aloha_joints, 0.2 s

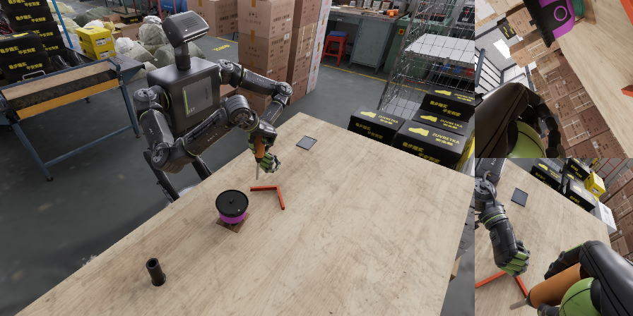R joints 77 24 -41 82 87 -97 -23, 517 -82 325, -1 1 -100, 23 97 0, 28, tips 15 24 124, 24 67 125, 6 67 125, -10 43 56, -21 41 51. L joints 66 40 -97 116 -25 -43 15, 534 33 154, 97 3 -23, -3 100 -2, 0, tips 19 -39 106, 20 -52 108, 7 -45 64, -10 -42 58, -21 -41 52. Torso joints 389. Base. Camera 950 -672 884, -52 57 -64, 74 67 -1
[1.149, 0.702, -1.691, 2.017, -0.437, -0.743, 0.268, 0.00, 0.019, -0.039, 0.106, 0.020, -0.052, 0.108, 0.007, -0.045, 0.064, -0.010, -0.042, 0.058, -0.021, -0.041, 0.052, 1.349, 0.419, -0.714, 1.437, 1.515, -1.696, -0.408, 0.29, 0.015, 0.024, 0.124, 0.024, 0.067, 0.125, 0.006, 0.067, 0.125, -0.010, 0.043, 0.056, -0.021, 0.041, 0.051, 0.389, 0.000, 0.000, 0.000]

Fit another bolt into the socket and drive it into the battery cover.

[1.081, 0.685, -1.645, 1.918, -0.631, -0.542, 0.340, 0.00, 0.019, -0.042, 0.105, 0.020, -0.048, 0.105, 0.007, -0.044, 0.064, -0.010, -0.042, 0.057, -0.021, -0.041, 0.052, 1.394, 0.297, -0.756, 1.339, 1.463, -1.656, -0.401, 0.14, 0.016, 0.045, 0.118, 0.022, 0.056, 0.122, 0.005, 0.057, 0.121, -0.010, 0.043, 0.056, -0.021, 0.041, 0.052, 0.389, 0.000, 0.000, 0.000]
